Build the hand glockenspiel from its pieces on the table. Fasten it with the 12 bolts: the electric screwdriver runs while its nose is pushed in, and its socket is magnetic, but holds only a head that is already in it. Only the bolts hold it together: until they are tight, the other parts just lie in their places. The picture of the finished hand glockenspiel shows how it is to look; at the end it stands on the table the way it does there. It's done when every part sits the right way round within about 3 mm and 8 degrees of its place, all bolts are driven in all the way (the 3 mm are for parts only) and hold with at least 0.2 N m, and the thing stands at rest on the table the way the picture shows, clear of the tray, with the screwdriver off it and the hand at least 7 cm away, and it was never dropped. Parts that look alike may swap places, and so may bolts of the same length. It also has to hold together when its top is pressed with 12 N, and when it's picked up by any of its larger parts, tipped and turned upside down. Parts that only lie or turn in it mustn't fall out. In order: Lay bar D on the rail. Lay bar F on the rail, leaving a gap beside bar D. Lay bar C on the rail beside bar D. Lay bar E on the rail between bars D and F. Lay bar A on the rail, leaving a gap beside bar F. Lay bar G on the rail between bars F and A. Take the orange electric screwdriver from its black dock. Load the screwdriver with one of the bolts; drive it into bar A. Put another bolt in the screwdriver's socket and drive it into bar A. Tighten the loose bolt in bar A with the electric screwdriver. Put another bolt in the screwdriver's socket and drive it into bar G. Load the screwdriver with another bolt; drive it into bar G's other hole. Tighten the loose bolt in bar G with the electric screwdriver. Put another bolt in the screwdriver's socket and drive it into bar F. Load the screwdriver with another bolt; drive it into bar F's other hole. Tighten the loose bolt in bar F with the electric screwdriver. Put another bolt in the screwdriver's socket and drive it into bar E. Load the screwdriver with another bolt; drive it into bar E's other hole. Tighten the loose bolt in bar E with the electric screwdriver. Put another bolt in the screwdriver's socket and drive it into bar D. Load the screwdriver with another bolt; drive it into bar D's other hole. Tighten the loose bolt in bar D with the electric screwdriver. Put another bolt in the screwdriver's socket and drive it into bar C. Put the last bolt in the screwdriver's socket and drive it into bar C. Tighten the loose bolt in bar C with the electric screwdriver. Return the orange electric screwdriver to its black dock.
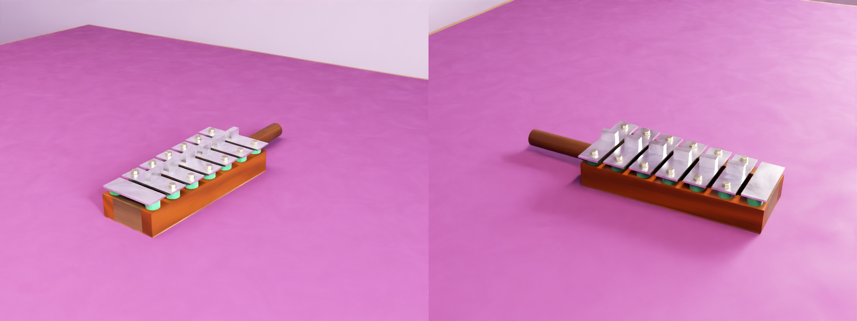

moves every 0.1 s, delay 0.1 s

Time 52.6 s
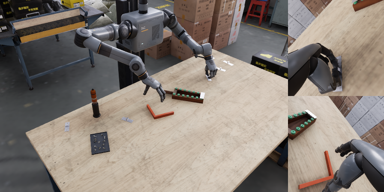C536 R514716542500600500594500466096t517487622i529606623m506607625r482607621e411642580 L623749645501600501459500591000t517464607i525445609m506456570r487460561e577703749

L500494500i500504498m500500497r500499498
L500491500t500497499m500500497
L500490500r500499499
L500489500r500499499
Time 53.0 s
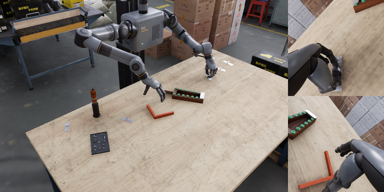C536 R514716542500600500594500466096t517487622i529606623m506607625r482607621e411642580 L623746645501600500459500591000t517464607i525445609m506456566r487459559e578702749

L500490500
L500492500
L500495500
hold
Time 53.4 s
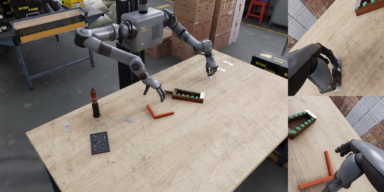C536 R514716542500600500594500466096t517487622i529606623m506607625r482607621e411642580 L623742645501600500459500591000t517464607i525445609m506456565r487458558e579701749

hold
hold
hold
Lt501497499
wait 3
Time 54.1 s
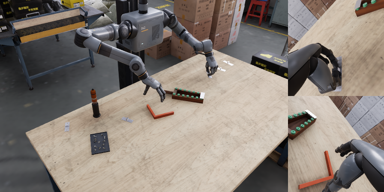C536 R514716542500600500594500466096t517487622i529606623m506607625r482607621e411642580 L623742645501600501459500591000t517464607i525445609m506456565r487458558e579701749

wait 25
L499497500
L498490499
L494483495500501501500
L489478488500502501500
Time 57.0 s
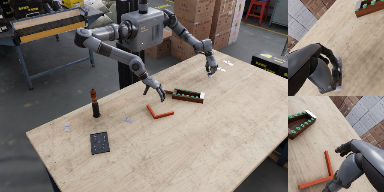C536 R514716542500600500594500466096t517487622i529606623m506607625r482607621e411642580 L622739644500600501459500591000t517464607i525445609m506456565r487458558e580700749

L483474482500503500500
L478470477500503500500
L474469473500504500500
L472472471500505500500
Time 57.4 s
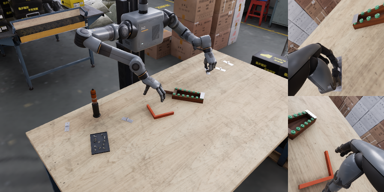C536 R514716542500600500594500466096t517487622i529606623m506607625r482607621e411642580 L614727636500600500463500593000t517464607i525445609m506456565r487458558e587700742

L469478469500505500500
L467485466500505500500
L465492464500505501500
L464497464500506501500
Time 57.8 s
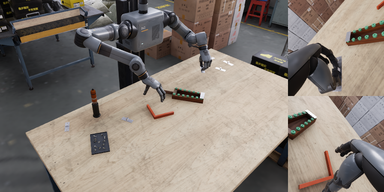C536 R514716542500600500594500466096t517487622i529606623m506607625r482607621e411642580 L600719621500600501470499595000t517464607i525445609m506456565r487458558e594702727

L464500464500506500500
L464500464499505500500
L465502464499505500500
L466506464500506501500
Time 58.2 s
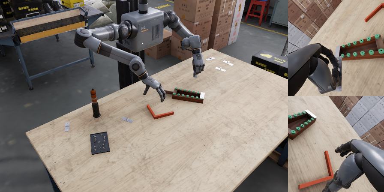C536 R514716542500600500594500466096t517487622i529606623m506607625r482607621e411642580 L584719605500600501478499598000t517464607i525445609m506456565r487458558e595706708

L466512465500506501500
L468516467499505500500
L471518472499504500500
L477519478499504500500
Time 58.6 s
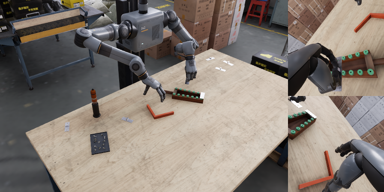C536 R514717542500600500594500466096t517487622i529606623m506607625r482607621e411642580 L570724590500600501486499599000t517464607i525445609m506456565r487458558e592708693

L484518485
L492516492
L498513497
hold
